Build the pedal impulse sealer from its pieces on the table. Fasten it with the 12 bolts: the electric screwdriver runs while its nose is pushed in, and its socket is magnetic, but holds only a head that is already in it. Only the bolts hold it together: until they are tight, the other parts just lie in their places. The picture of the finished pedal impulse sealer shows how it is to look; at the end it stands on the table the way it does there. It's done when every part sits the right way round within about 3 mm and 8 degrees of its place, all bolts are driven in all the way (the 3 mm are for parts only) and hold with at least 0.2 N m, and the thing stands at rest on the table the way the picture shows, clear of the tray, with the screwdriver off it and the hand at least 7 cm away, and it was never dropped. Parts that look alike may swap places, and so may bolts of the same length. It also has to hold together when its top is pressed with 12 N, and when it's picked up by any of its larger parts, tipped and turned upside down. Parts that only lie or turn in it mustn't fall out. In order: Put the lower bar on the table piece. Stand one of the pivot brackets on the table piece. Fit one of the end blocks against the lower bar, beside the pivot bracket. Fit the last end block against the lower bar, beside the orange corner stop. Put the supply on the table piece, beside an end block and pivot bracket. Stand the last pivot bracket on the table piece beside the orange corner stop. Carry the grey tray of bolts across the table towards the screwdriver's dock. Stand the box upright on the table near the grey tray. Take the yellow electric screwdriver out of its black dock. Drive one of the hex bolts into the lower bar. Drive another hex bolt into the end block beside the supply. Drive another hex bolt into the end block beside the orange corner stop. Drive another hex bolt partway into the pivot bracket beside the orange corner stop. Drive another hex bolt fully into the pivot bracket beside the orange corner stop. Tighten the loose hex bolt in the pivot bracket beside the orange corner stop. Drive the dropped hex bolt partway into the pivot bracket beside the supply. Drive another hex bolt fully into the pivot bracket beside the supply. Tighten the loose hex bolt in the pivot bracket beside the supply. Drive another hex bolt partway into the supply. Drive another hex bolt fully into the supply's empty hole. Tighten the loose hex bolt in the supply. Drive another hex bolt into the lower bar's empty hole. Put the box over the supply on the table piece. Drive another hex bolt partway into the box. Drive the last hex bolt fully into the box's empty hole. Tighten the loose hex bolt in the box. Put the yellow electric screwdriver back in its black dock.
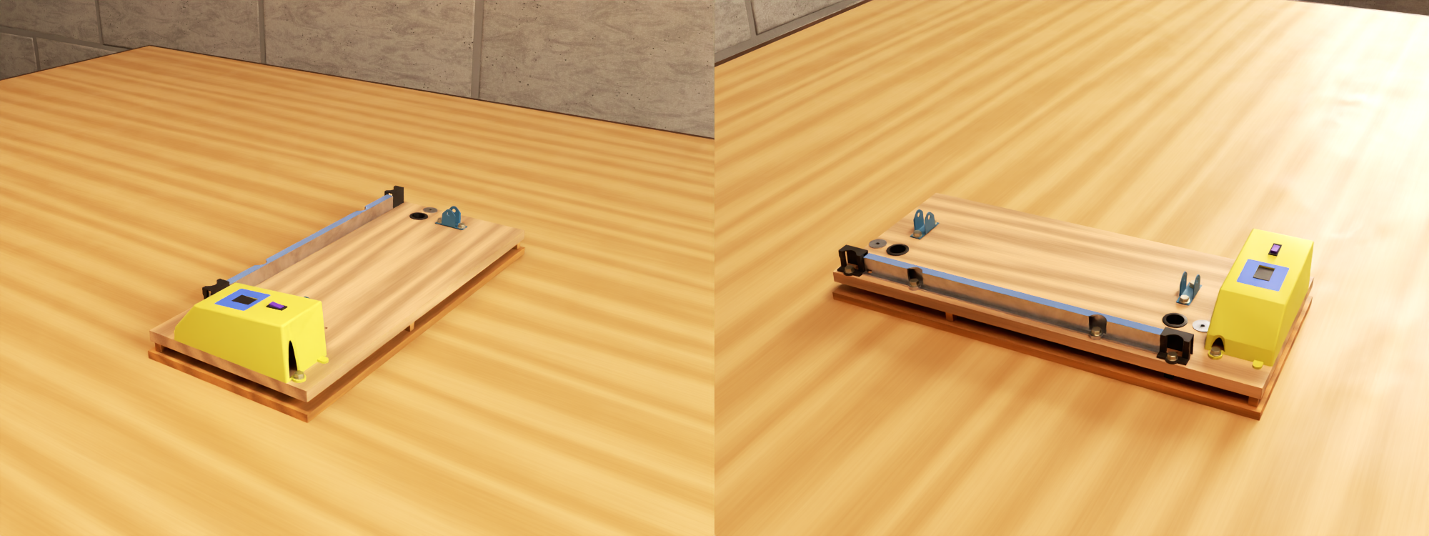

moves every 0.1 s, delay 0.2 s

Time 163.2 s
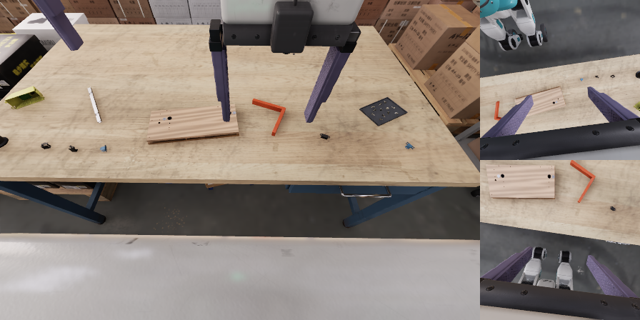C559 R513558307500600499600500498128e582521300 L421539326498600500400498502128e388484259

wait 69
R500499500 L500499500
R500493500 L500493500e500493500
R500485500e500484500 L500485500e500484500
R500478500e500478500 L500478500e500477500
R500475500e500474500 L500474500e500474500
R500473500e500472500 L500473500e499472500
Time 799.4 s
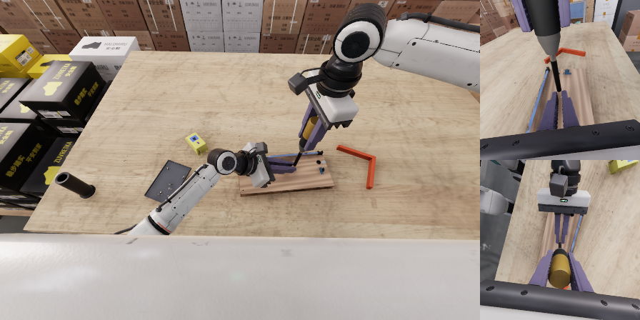C559 R546601326502600500483500598034e610537286 L544638326583553520524499403010e441606254

R500490500 L485492496502501503500
R503492500500501500500 L477489496504503507500
R510496498500503500500e508495494 L467488496507506512500
R521499496500505501500 L460488495509508516500
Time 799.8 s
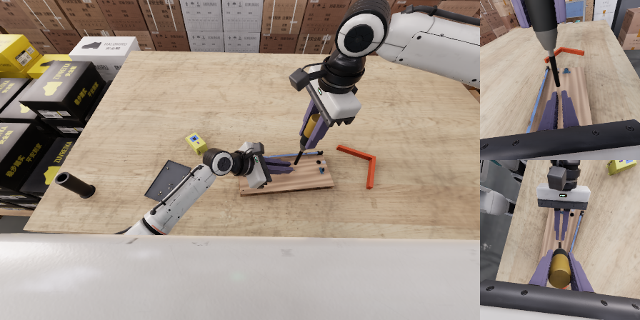C559 R547598326502600500483500598034e610536286 L541636324582554520524501403010e438606253

R533500494500507501500 L455491493510510519500e468488514
R540502493499508500500 L452494493509511520500
R542505493499508500500 L450498494508511519500
R535508495499507500500 L449501494507511518500
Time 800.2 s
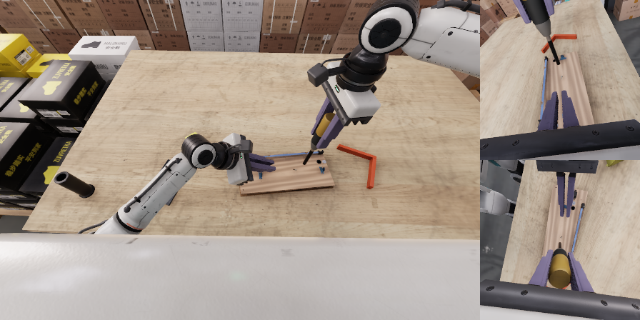C559 R556597324500600501490500599034e617534280 L524630322570569520510518402010e425603256

R525510496500506500500 L449502492506511517500
R514511498500504499500 L448503492505511516500
R505509499 L448503492505511516500e466481501
R500505500 L448502492504511516500
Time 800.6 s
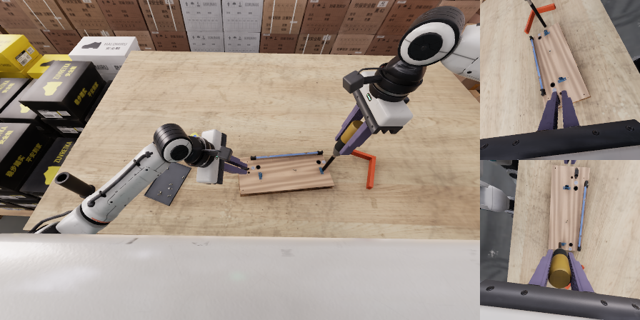C559 R571601322500600500501500600034e625536270 L501630319552583519488530405010e411597259

L448502492503511516500
L448502493503512516500
L448502493502512516500
L448503493501513516500
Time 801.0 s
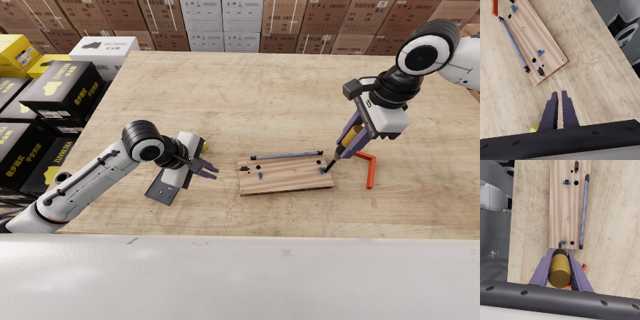C559 R572604321501600499502501600034e626537269 L481631316536591519468531410010e397589259

L449504493501513517500
L450508493500514518500
L451513494499515519500
L456516495499514518500
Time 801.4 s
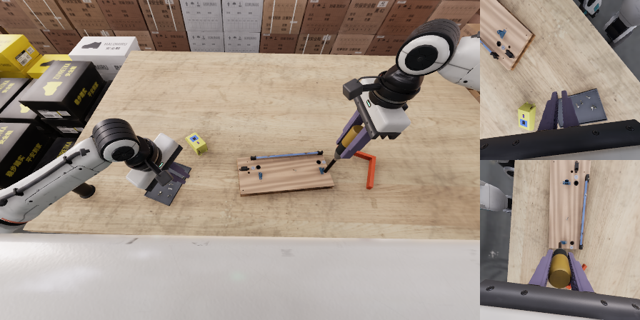C559 R572604321501600499502501600034e626537269 L455632313513598517442522421010e386580256

L465519496499512516500
L477518497499509511500
L489513498499504506500
L496507499
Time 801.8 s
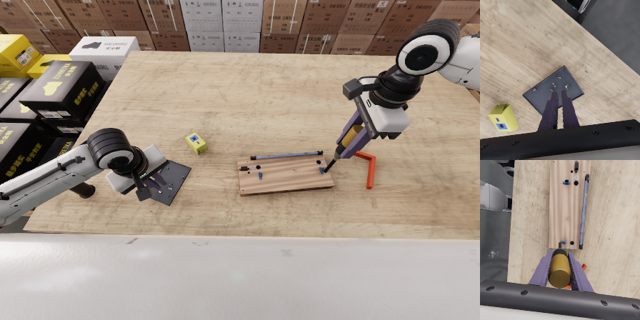C559 R572604321501600499502501600034e626537269 L437639311491598516423503436010e381575255

L499503500500500501500
hold
hold
hold
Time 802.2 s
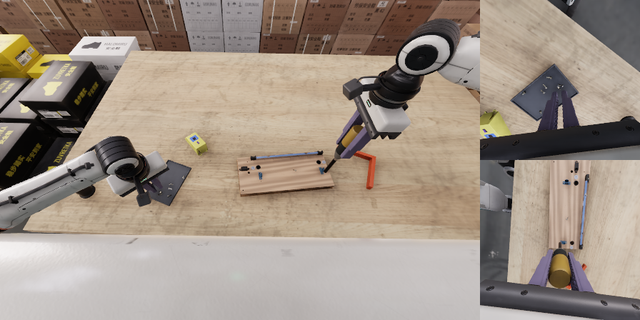C559 R572604321501600499502501600034e626537269 L433643310486598515421498439010e382576254

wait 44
R500500500
R499501501 L500502500
R499503502 L500505499500499500500e499499501
R499504502 L499508499500498500500
R499504501 L499508500500498500500
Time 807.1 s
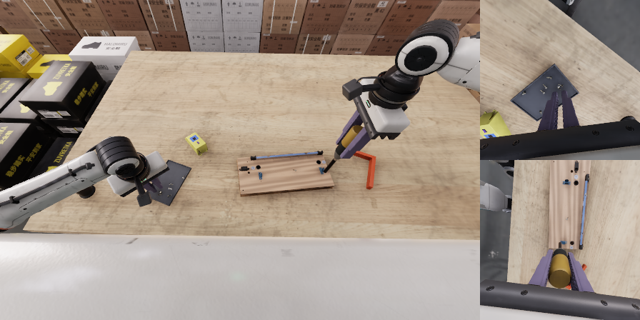C559 R572605322501600499502501600034e626537270 L434643311486598515421498439010e382576254

R499503501 L500506499
R500503500 L500503500500499500500
R500502500
R500501500
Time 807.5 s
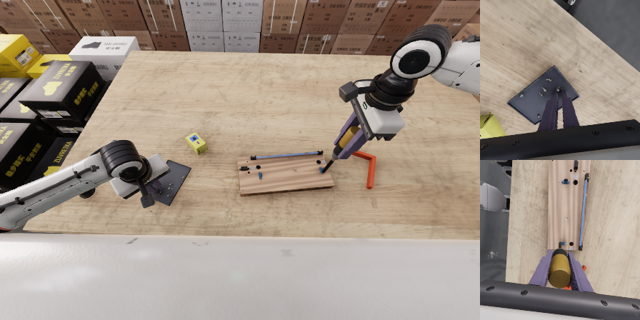C559 R571607322501600499502501600034e625538270 L433646310485598515422498437010e382576254

hold
hold
hold
L500501500
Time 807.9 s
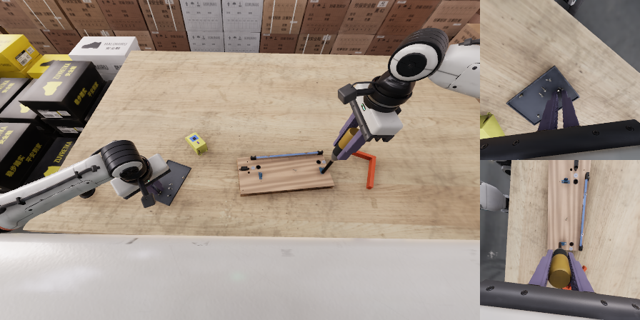C559 R571608322501600499502501600034e625538270 L433646310485598515423498436010e382576254

hold
L500501500500500500497
R500500500
R500501501
R500501501
R499500501
L500501500500500500497
R499499499
